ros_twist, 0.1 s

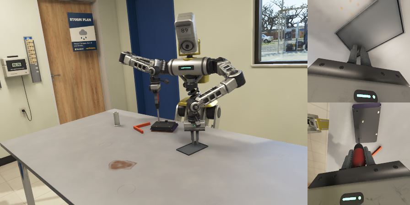R 306 -139 186, 0 1 -100, 93 37 0, 30. L 496 211 16, 0 0 -100, 38 -92 0, 12. Base. Camera 1635 713 549, -81 -54 -23, -53 84 -9

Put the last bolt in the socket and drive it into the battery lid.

right_twist: {linear: {x: -0.002, y: 0.004, z: -0.019}, angular: {x: 0.00, y: 0.00, z: 0.00}}
right_gripper: {position: 0.000}
left_twist: {linear: {x: 0.000, y: 0.000, z: 0.000}, angular: {x: 0.00, y: 0.00, z: 0.00}}
left_gripper: {position: 0.000}
cmd_vel: {linear: {x: 0.000, y: 0.000}, angular: {z: 0.00}}
